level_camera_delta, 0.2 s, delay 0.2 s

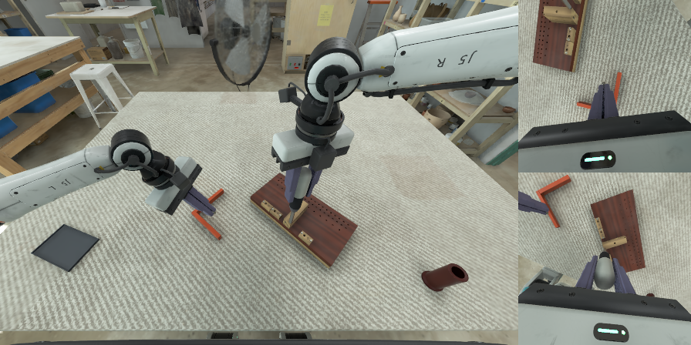R 90 344 248, 0 100 0, 94 0 34, 34. L -143 464 273, 35 93 6, -38 20 -90, 2. Base. Head 0 48. Camera 553, 0 74 67, 100 0 0

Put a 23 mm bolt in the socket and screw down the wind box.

R500502500500500500466 L588493524490473488499
